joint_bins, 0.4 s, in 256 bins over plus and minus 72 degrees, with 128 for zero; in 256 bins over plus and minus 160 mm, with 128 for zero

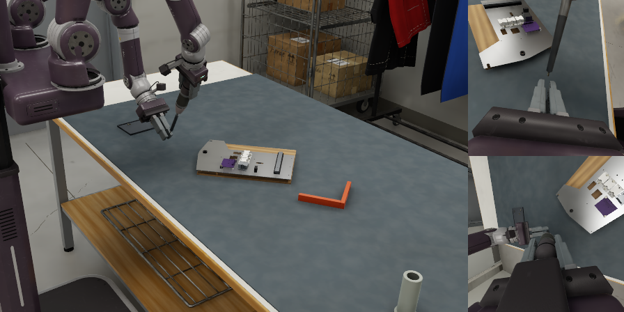R joints 5 9 55 92 67 33 -74, 429 -108 250, 19 49 -85, 19 -87 -45, 36. L joints -4 56 53 65 97 48 6, 409 -1 64, 9 -74 -66, -99 -12 0, 9. Torso joints 815. Base. Camera -430 -1482 845, 54 71 -45, 80 -59 2

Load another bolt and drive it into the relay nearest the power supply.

128 128 128 128 128 128 128 71 130 127 128 129 126 128 128 53 128 128 128 128
